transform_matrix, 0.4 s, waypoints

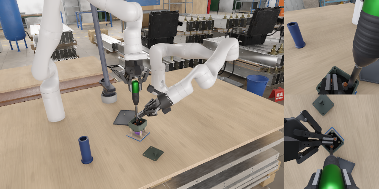R 397 13 241, 1 -1 -100, -26 -96 0, 32. L 447 20 122, -36 -76 -55, -90 44 -1, 2. Camera 1184 -330 605, -82 39 -43, 45 89 -3
right matrix: 0.965 -0.263 0.009 0.397 -0.263 -0.965 -0.005 0.013 0.010 0.002 -1.000 0.241; gripper: 0.032
left matrix: -0.243 -0.900 -0.362 0.447 -0.489 0.436 -0.756 0.020 0.838 -0.007 -0.546 0.122; gripper: 0.002

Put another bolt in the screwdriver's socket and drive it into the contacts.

right matrix: 0.965 -0.263 0.005 0.396 -0.263 -0.965 -0.007 0.012 0.007 0.005 -1.000 0.236; gripper: 0.000
left matrix: -0.243 -0.900 -0.362 0.442 -0.488 0.436 -0.756 0.010 0.838 -0.007 -0.546 0.112; gripper: 0.006
